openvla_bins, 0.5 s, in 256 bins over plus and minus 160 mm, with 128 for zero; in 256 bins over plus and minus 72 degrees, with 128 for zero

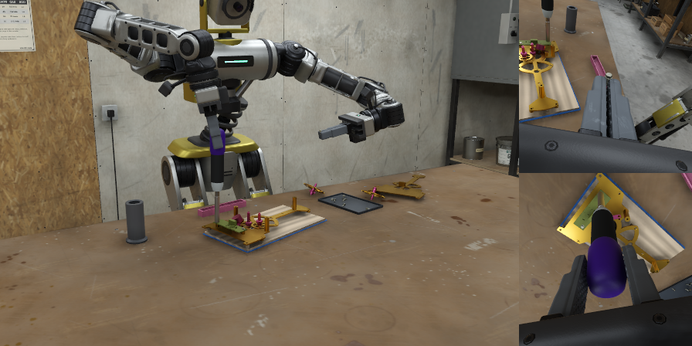R -94 -69 1177, 19 95 26, -14 -23 96, 34. L 172 -102 1429, -93 29 -24, -31 -24 92, 2. Base. Camera 450, -1 -97 -25

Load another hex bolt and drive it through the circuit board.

125 131 128 128 128 127 56 128 128 128 128 128 128 8 128 128 128
